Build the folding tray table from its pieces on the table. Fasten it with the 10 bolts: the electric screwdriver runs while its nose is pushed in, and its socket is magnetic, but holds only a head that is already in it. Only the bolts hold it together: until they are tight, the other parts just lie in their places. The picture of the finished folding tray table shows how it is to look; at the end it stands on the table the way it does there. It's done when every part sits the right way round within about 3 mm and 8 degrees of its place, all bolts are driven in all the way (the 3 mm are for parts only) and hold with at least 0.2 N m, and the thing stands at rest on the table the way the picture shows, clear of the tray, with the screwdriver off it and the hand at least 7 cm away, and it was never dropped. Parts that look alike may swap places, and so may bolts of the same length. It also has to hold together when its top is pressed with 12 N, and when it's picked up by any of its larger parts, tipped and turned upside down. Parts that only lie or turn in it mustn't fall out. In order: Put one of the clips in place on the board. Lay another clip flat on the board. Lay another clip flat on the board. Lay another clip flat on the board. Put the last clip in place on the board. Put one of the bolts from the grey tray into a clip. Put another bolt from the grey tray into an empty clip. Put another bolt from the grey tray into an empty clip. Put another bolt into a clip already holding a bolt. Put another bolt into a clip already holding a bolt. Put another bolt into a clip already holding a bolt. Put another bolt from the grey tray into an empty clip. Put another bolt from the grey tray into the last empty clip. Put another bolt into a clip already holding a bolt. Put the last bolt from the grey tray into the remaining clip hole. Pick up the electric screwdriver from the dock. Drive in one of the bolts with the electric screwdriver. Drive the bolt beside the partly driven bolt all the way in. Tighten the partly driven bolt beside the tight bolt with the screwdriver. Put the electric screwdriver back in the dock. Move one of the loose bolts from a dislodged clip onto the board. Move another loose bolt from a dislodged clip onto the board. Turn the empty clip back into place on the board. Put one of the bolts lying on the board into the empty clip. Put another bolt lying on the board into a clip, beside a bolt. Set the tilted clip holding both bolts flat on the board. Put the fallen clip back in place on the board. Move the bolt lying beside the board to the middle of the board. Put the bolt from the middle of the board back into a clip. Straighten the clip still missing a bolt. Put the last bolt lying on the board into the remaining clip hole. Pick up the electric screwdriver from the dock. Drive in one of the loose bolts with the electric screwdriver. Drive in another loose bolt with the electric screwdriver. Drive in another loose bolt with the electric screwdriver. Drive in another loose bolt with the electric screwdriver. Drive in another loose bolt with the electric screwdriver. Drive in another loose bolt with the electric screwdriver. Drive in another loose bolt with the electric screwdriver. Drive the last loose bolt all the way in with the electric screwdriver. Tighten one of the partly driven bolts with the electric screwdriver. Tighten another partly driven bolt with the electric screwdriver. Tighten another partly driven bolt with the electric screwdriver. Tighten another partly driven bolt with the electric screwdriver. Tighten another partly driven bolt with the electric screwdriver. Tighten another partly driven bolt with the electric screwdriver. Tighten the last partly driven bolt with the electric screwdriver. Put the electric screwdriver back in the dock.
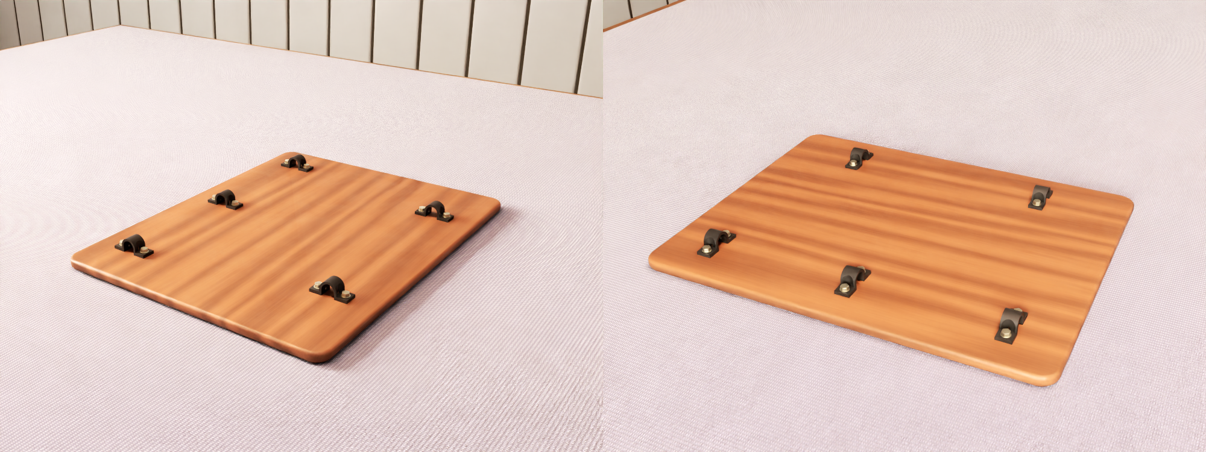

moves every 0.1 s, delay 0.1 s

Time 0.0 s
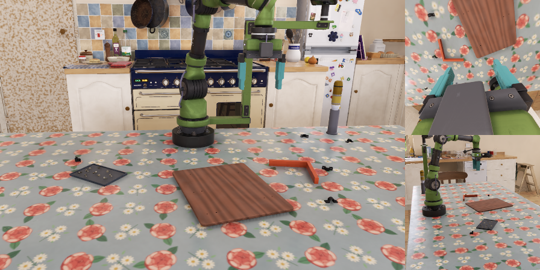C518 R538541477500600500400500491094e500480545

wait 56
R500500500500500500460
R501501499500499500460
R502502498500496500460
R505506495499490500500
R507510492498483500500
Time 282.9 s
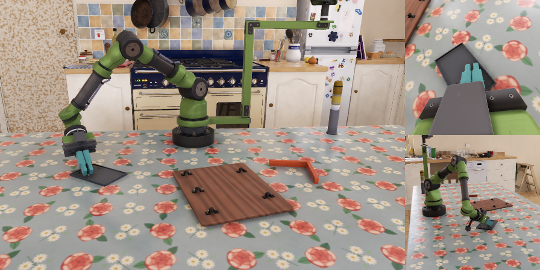C518 R412605478542560432415500447006e440514521

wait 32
R500498500
R500495501
R500487501
R501477500
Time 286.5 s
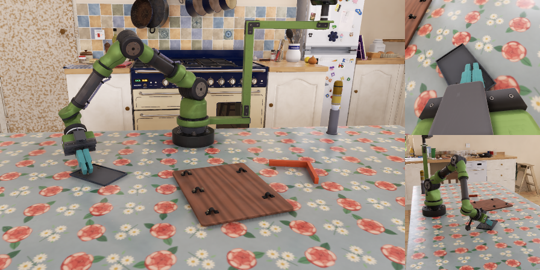C518 R412603478542560432415500447006e441512521

R502472497501499501500
R505476492502497502500
R511485485503494504500
R518494477505491507500
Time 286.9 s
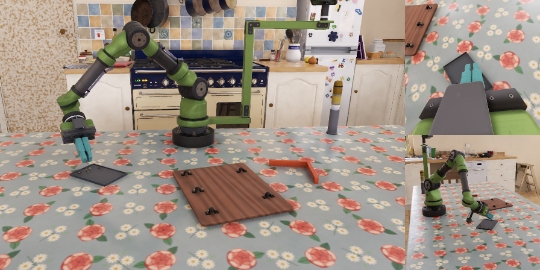C518 R414594476543562434417499445006e445506523

R525500471508488510500
R532503466509486513500
R537503464508484514500
R539502465508483514500
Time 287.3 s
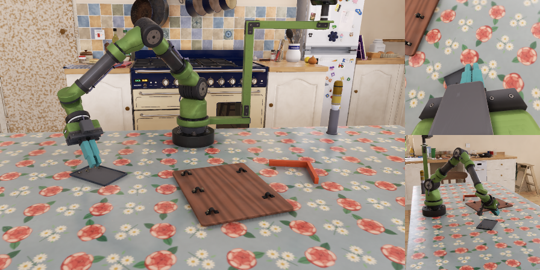C518 R425594463543576450429494430006e456504516

R540502466507484514500
R541503468507484514500
R543503470506484514500
R545503472506484514500
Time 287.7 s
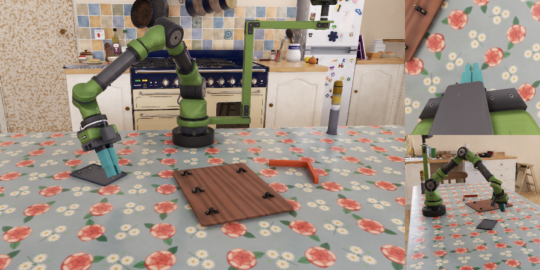C518 R442595448536588470450491414006e472504508

R547503474505484515500
R547502477505484515500
R548502480504484514500
R548501482504484514500
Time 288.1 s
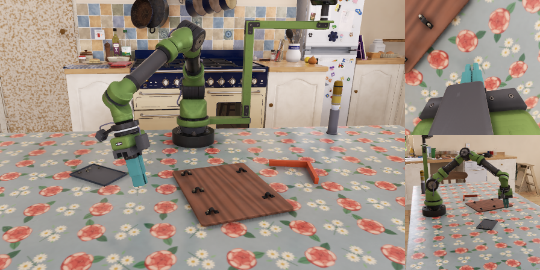C518 R464596436519597485477490403006e493507503

R549501483503484514500
R550500485503484514500
R551500487503485514500
R551499489502485514500
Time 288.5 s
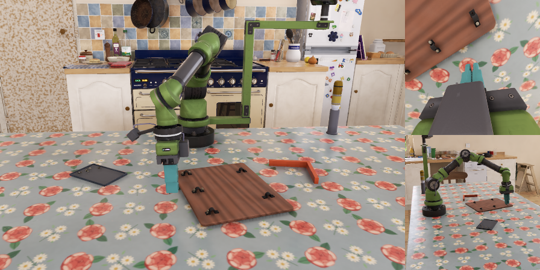C518 R485596429501600493502493400006e509511502

R550499492502485513500
R547499494501485513500
R542499496501487511500
R534500498501490509500
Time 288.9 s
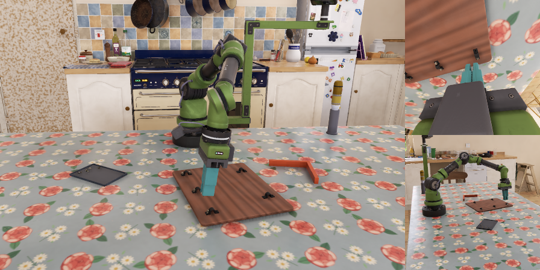C518 R506595426484598494524498403006e523517504

R523504499500494506500
R512510499500497503500
R505514499
R501513499
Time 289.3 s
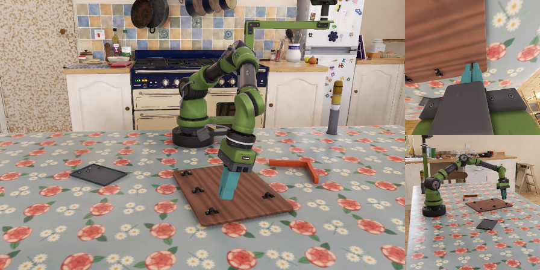C518 R512599426478597493530500405006e527521504

R499509500
R499504500
hold
hold
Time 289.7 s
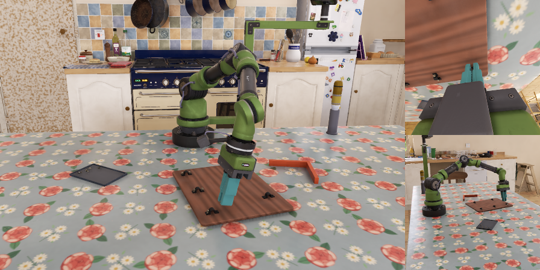C518 R512601426478597493530500405006e527522504

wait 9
R499502499
R497503499
R495504499
R495504499
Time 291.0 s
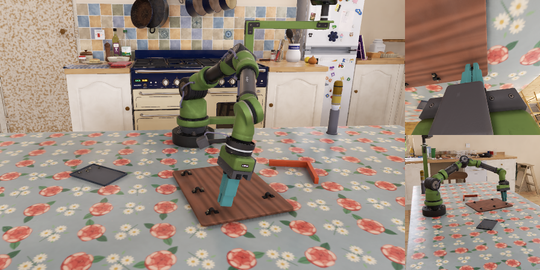C518 R511602425478597493530500405006e527523503

R496504499
R497504499
R498504499
R499504499
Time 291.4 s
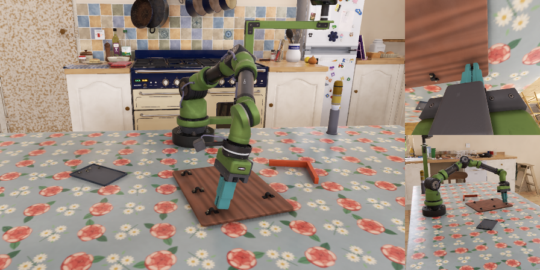C518 R509604425478597493530500405006e526524503

hold
R499502500
hold
R500502500
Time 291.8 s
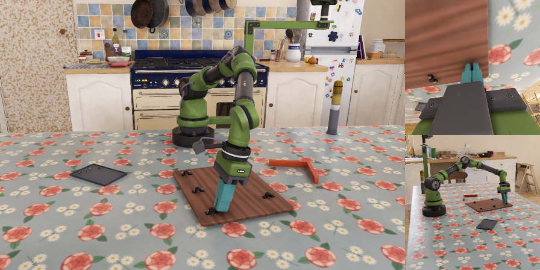C518 R509605425478597493530500405006e526524502

R500502500
R500502500
R500502500
hold
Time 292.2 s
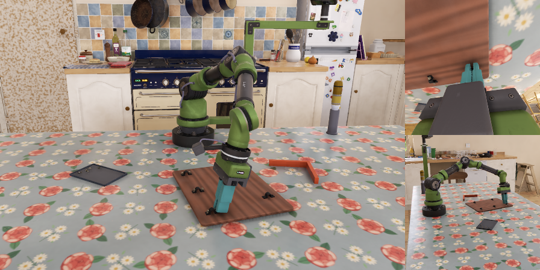C518 R509606425478597493530500405006e527525502

R500502500
hold
hold
hold
